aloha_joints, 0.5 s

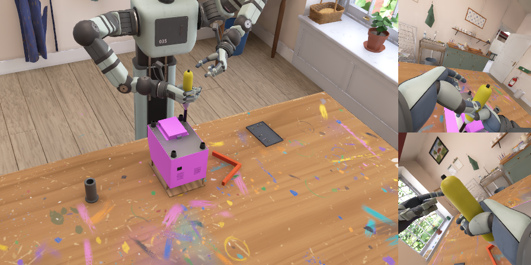R joints 117 36 24 114 -52 15 5, 523 -28 325, 2 100 3, 100 -2 -1, 0, tips 12 46 97, 18 40 104, 3 35 102, -10 35 100. L joints 144 30 36 121 -8 20 26, 517 -16 401, 10 -93 -34, -99 -11 0, 35, tips 13 -7 104, 13 -72 106, 5 -37 60, -8 -34 54. Torso joints 722. Base. Camera 1753 -579 1218, -71 32 -63, 37 93 7
[2.514, 0.531, 0.629, 2.109, -0.140, 0.343, 0.461, 0.44, 0.013, -0.007, 0.104, 0.013, -0.072, 0.106, 0.005, -0.037, 0.060, -0.008, -0.034, 0.054, 2.050, 0.621, 0.421, 1.991, -0.913, 0.258, 0.080, 0.00, 0.012, 0.046, 0.097, 0.018, 0.040, 0.104, 0.003, 0.035, 0.102, -0.010, 0.035, 0.100, 0.722, 0.000, 0.000, 0.000]

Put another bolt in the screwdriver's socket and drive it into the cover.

[2.571, 0.657, 0.587, 2.138, -0.127, 0.250, 0.400, 0.43, 0.013, -0.006, 0.104, 0.012, -0.072, 0.106, 0.005, -0.036, 0.062, -0.008, -0.034, 0.055, 2.037, 0.620, 0.423, 1.984, -0.921, 0.256, 0.075, 0.00, 0.016, 0.064, 0.086, 0.015, 0.023, 0.094, 0.005, 0.032, 0.100, -0.009, 0.033, 0.099, 0.724, 0.000, 0.000, 0.000]
